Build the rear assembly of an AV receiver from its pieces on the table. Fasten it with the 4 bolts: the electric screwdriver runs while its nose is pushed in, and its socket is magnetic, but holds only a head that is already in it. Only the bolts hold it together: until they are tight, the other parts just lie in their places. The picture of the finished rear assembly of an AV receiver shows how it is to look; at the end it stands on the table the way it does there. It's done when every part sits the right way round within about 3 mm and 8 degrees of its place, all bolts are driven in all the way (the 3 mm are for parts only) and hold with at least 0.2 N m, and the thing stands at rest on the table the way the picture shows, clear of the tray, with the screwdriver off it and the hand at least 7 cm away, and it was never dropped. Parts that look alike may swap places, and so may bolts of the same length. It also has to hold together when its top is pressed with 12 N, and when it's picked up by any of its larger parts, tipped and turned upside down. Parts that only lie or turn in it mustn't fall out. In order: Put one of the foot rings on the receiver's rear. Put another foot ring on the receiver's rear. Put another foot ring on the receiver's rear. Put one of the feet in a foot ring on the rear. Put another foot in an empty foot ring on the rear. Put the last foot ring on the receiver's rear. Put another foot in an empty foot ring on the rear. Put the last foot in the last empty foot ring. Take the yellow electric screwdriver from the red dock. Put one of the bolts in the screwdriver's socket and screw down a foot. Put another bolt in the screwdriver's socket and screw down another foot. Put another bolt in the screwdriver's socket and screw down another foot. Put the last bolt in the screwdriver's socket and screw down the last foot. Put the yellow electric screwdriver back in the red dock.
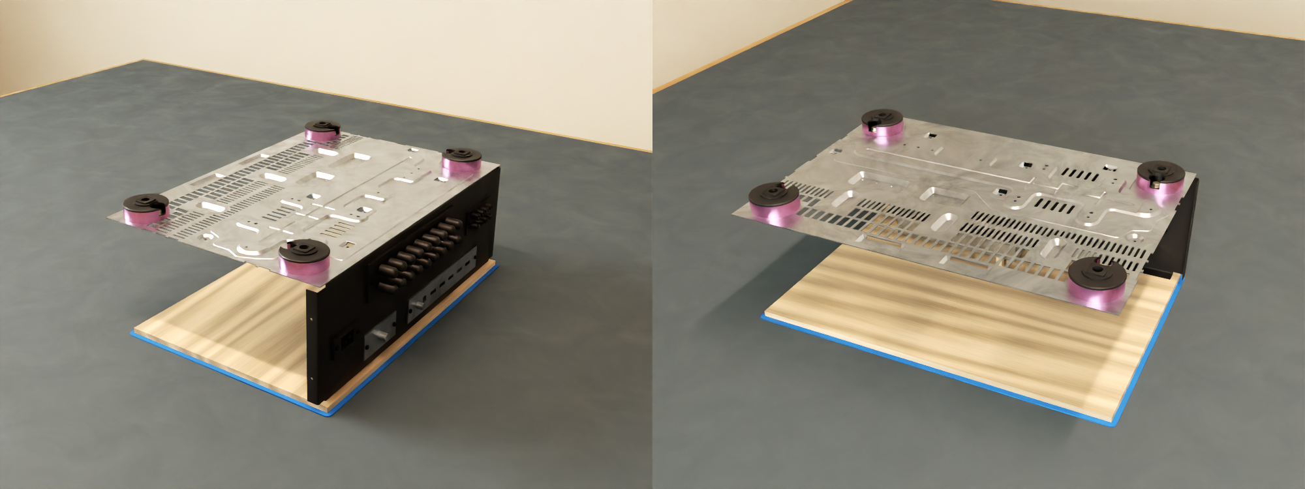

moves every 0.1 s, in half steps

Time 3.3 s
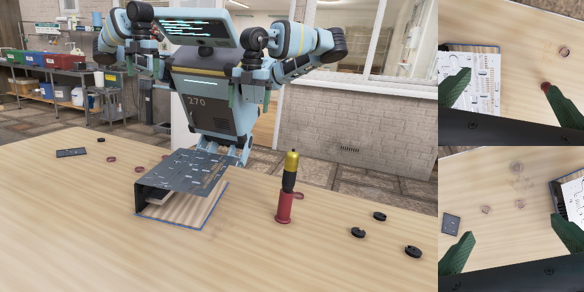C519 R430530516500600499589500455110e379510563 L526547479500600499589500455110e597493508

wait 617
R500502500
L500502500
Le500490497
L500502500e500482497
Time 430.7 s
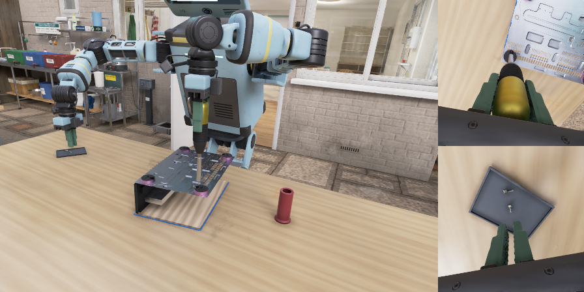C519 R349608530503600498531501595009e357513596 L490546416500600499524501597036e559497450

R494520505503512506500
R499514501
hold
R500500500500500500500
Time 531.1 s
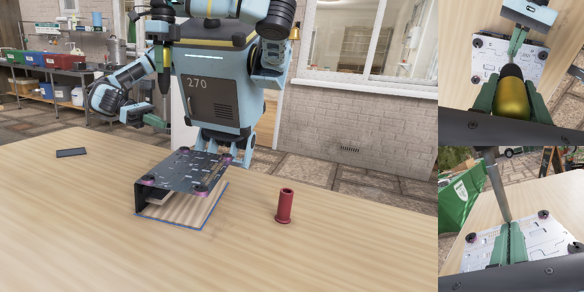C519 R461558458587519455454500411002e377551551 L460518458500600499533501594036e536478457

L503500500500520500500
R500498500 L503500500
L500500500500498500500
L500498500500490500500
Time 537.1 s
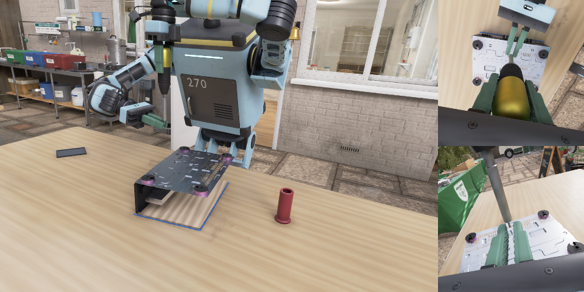C519 R461558458587519455454500411009e378551551 L460518458499600499537501593036e536478456

hold
hold
hold
hold
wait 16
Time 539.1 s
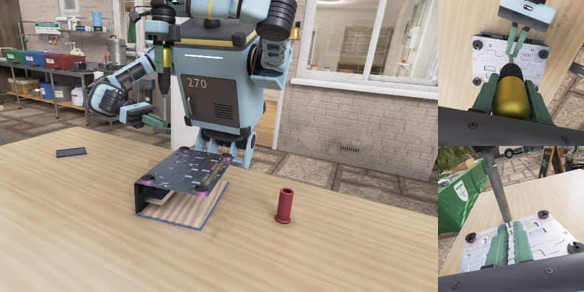C519 R461558458587519455454500411009e378551551 L460518458499600499537501593036e536478456

R497500503 L501494501
R486498508500500503500 L504482507
R477496510503500506500 L509472519e507480507
R477498510507500513500 L518478537
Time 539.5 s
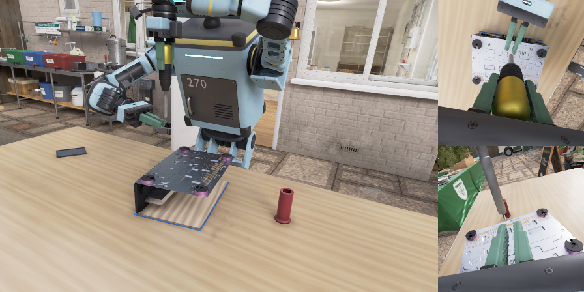C519 R458557459587521455454500411009e376549552 L461515460499600499538501593036e537476457

R477506508510500523500 L528498551
R476510503513500529500 L535526561
R470512500516500532500 L537548564
R469514502517500533500 L536564562e527516491
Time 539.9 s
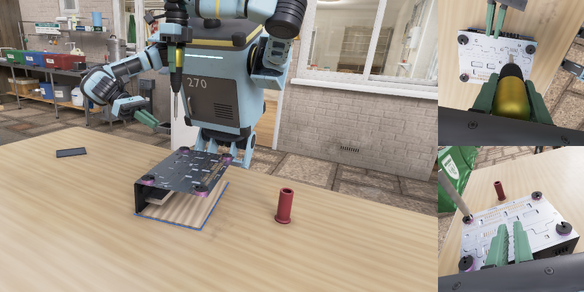C519 R452559460581542458454500411009e371538550 L468520472499600499537501593036e543477456

R466516499517500536500e491434478 L532570558
R466516499517500536500 L528574551
R466512496516500535500 L524570543
R470520497519500535500 L521568532
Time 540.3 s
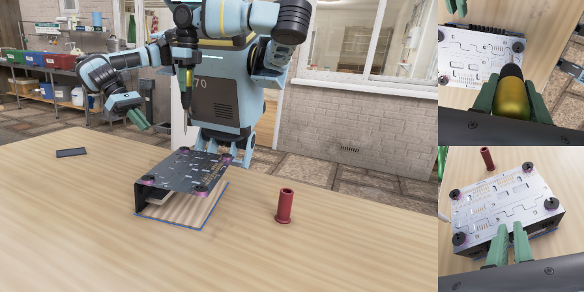C519 R445563460567566465454499411009e370525546 L475537483499600499538501593036e546482454

R470514495517500533500 L513550520
R469514496517500533500 L505536512
R468516497517500533500 L501526507
R466514496516500535500 L500512503
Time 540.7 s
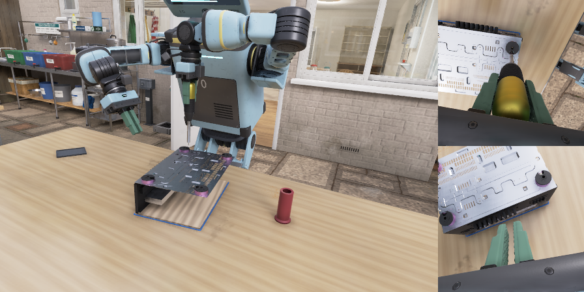C519 R439566459550582474454500411009e373516539 L476545486499600499537501593036e546486452

R466514496517500536500
R468512495517500536500
R469512496517500533500
R468512497516500532500
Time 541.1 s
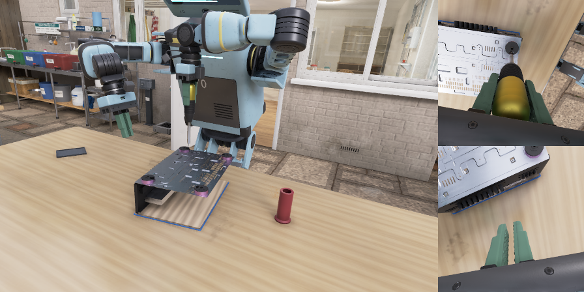C519 R431569458524596487454500411009e379510532 L477546487499600499538501593036e546486452

R469510496514500530500
R473508498512500527500
R480506499510500523500e526480478
R484504501508500517500
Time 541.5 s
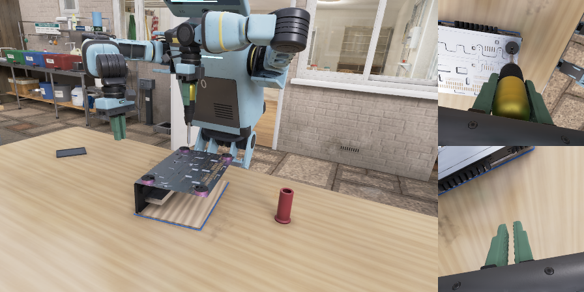C519 R425571458505600497454499411009e385506526 L476546487499600499538501593036e546486452

R490502501507500510500
R494500500
hold
hold
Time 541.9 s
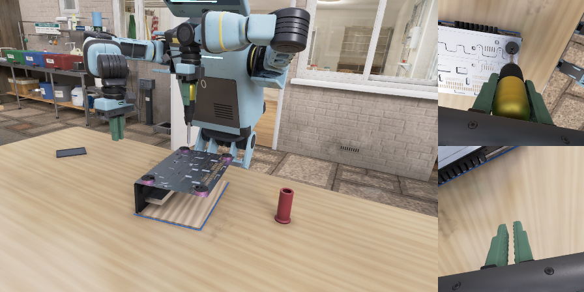C519 R424571458500600500454500411009e387505525 L476546487499600499538501593036e546486452

hold
hold
hold
hold
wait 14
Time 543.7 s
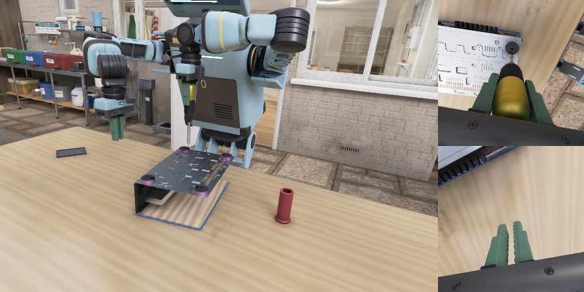C519 R424571458500600500454500411009e387505525 L476546487499600499538501593036e546486452

hold
hold
hold
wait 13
L499502501
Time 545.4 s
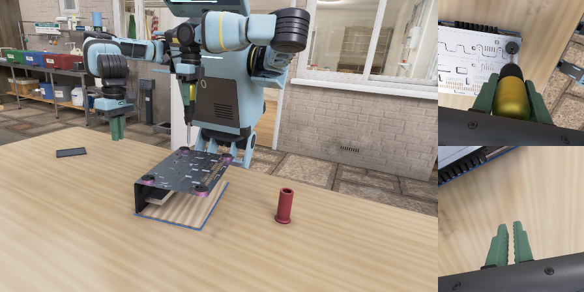C519 R424571458500600500454500411009e387505525 L476546487499600499538501593036e546486452

L497510503
L496516501
L496512501
L499506501
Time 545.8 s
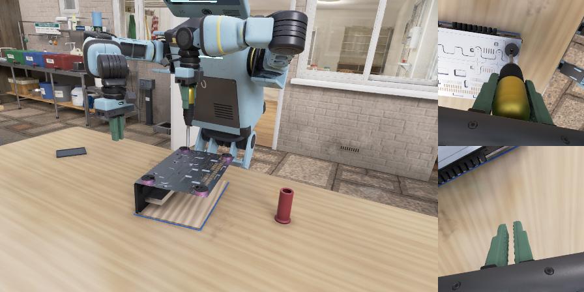C519 R424571458500600500454500411009e387505525 L476549487499600499538501593036e545488452

L500504500
hold
hold
L500498500
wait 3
L501500501
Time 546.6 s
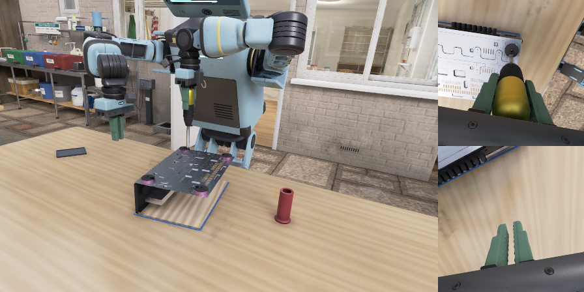C519 R424571458500600500454500411009e387505525 L476550487499600499538501593036e545488452

L501504501
hold
L500500500
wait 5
L500500500
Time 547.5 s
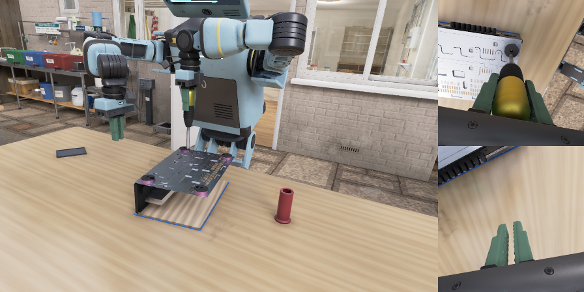C519 R424571458500600500454500411009e387505525 L476551487499600499538501593036e545489451

L500502500
L500504500
L500502500
L500502500
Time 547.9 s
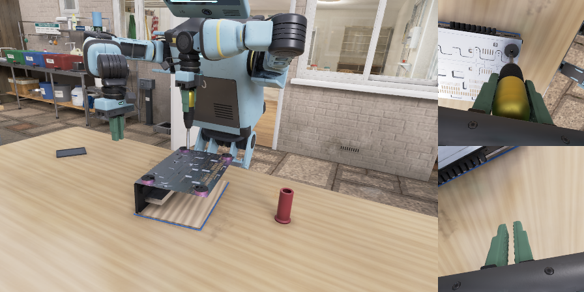C519 R424571458500600500454500411009e387505525 L476552487499600499538501593036e544489451

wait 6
L500502500
L500504500
L500508500
hold
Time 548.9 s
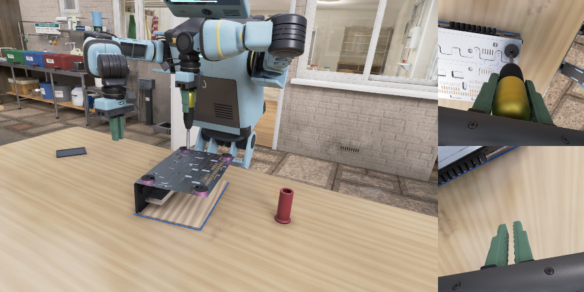C519 R424571458500600500454500411009e387505525 L476553487499600499538501593036e544490451

L500506500
L500506500
L500508500
L500508500
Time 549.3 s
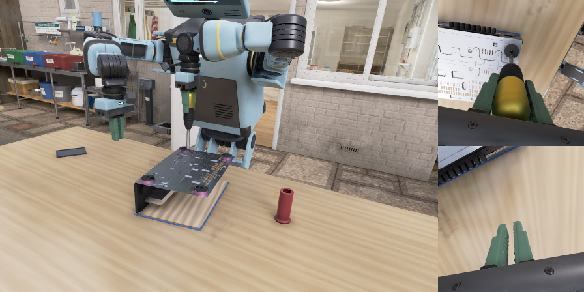C519 R424571458500600500454500411009e387505525 L476553487499600499538501593036e544490451

L500508500
L500508500
L500508500
L500508500
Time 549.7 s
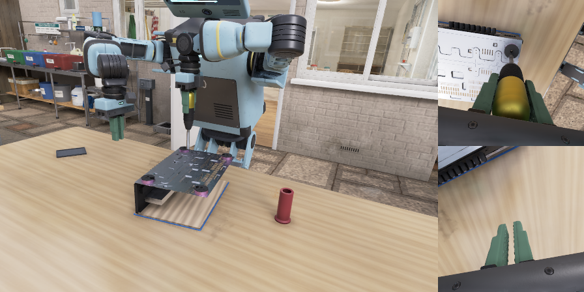C519 R424571458500600500454500411009e387505525 L476553487499600499538501593036e544490451

L500510500
hold
hold
hold
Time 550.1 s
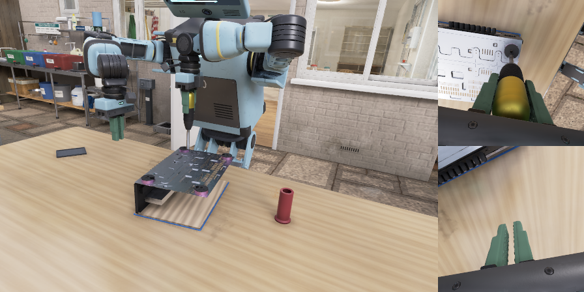C519 R424571458500600500454500411009e387505525 L476553487499600499538501593036e544490451

hold
hold
hold
hold
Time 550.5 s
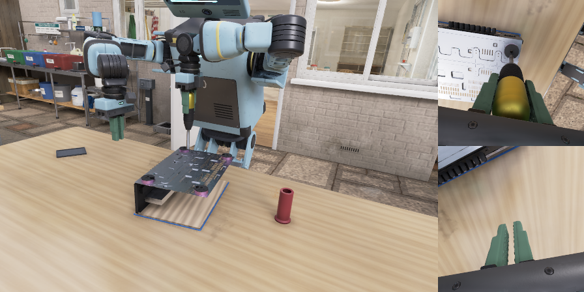C519 R424571458500600500454500411009e387505525 L476554487499600499538501593036e544490451

L500510500
hold
hold
hold
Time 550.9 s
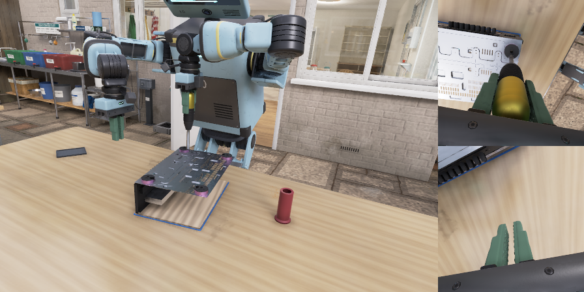C519 R424571458500600500454500411009e387505525 L476554487499600499538501593036e544490451

hold
hold
hold
L500510500
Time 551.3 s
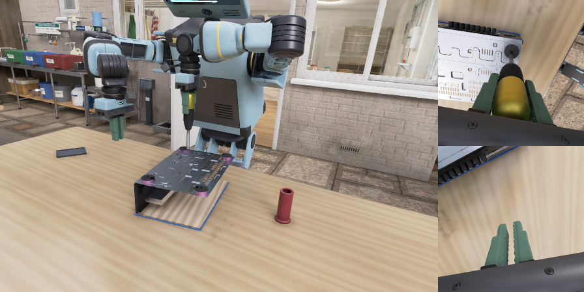C519 R424571458500600500454500411009e387505525 L476554487499600499538501593036e544490451

hold
hold
hold
hold
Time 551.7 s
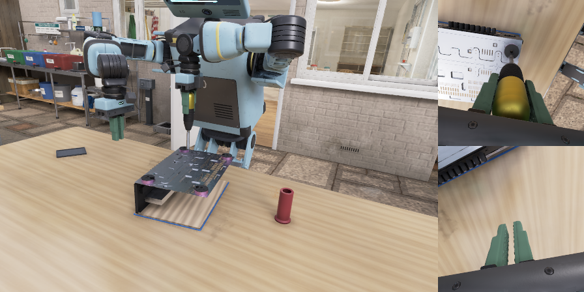C519 R424571458500600500454500411009e387505525 L476554487499600499538501593036e544490451

hold
L500510500
hold
hold
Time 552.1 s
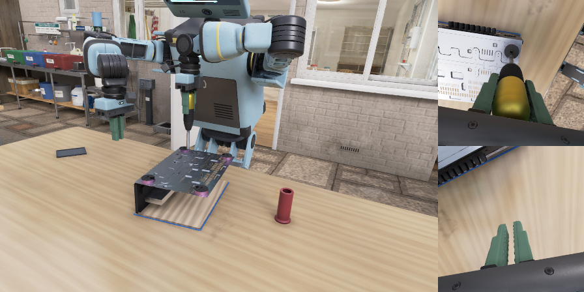C519 R424571458500600500454500411009e387505525 L476554487499600499538501593036e544490451

hold
hold
L500510500
hold
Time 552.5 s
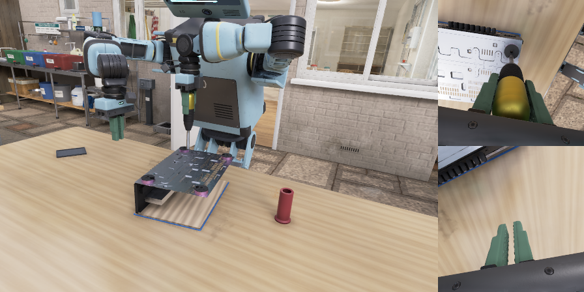C519 R424571458500600500454500411009e387505525 L476554487499600499538501593036e544491451

hold
hold
L500510500
hold
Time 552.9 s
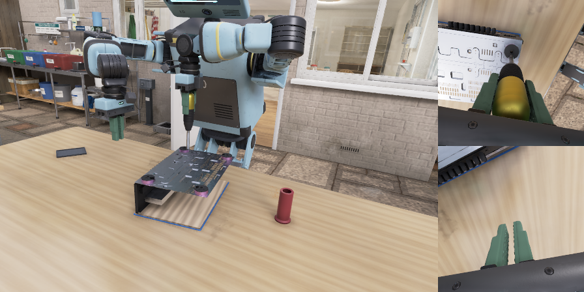C519 R424571458500600500454500411009e387505525 L476554487499600499538501593036e544491451

hold
hold
hold
hold
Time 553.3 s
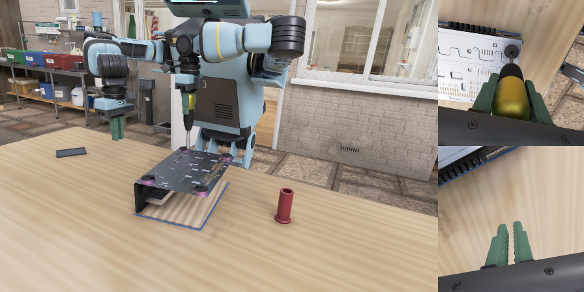C519 R424571458500600500454500411009e387505525 L476554487499600499537501593036e544491451

hold
Le485690484
L500508500
L502500496e495624491
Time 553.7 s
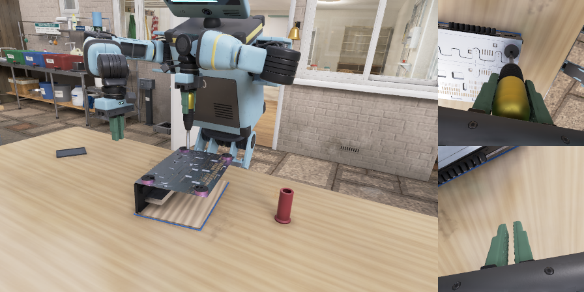C519 R424571458500600500454500411009e387505525 L476554487500600498538502592036e541508449

L503490494e509520497
L500480500e506468500
L500472503
L499458501
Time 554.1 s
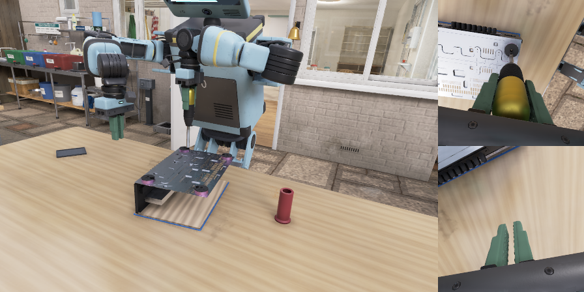C519 R424571458500600500454500411009e387504525 L476550487499600499537501593036e542508449

L500458500
L500462500
L500472500
L500484500
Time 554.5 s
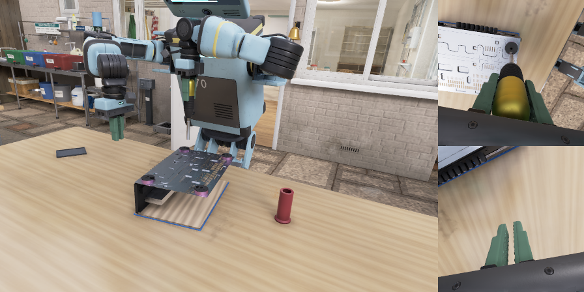C519 R424571458500600500454500411009e387505525 L476542487499600499537501593036e542504449

hold
hold
hold
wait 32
L509498492e516484499
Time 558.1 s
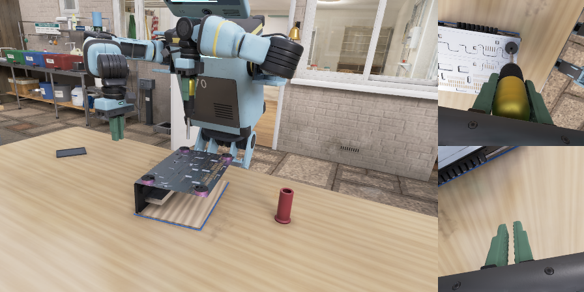C519 R424571458500600500454500411009e387505525 L476542487499600499537501593036e542504449

L522498482e537472499
L538498470
L550498462e568496500
L563498453
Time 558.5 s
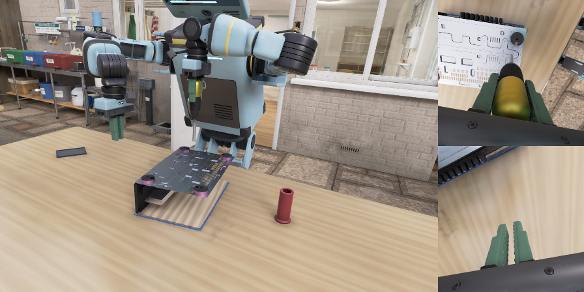C519 R424571458500600500454500411009e387505525 L483543481499600499538501593036e553501449

L576494443
L582494438
L583492437
L583494437e595506529
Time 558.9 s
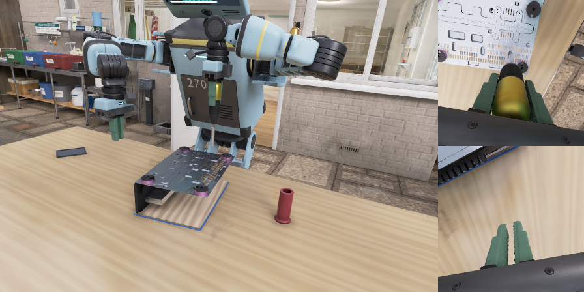C519 R424571458500600500454500411009e387505525 L498542469499600499537501593036e574503452

L584494435
L583492434
L584494435
L584496435
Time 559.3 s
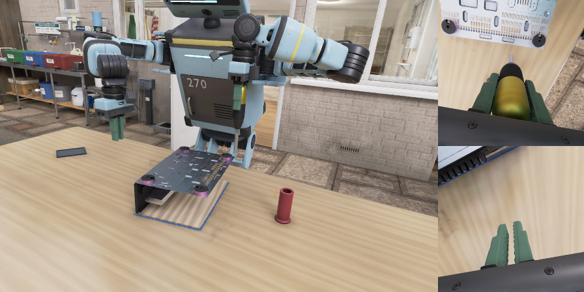C519 R424571458500600500454500411009e387505525 L519541453499600499538501593036e593505459

R500500500 L583500437
L583502437
L582504435e545500537
L579510438
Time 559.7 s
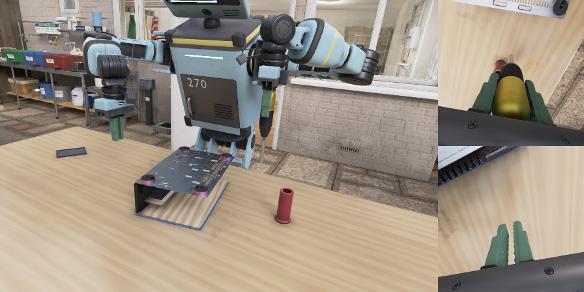C519 R424571458500600500454500411009e387505525 L537542439499600500538501593036e605507468

L576514441
L563524453
L548530464
L529532478
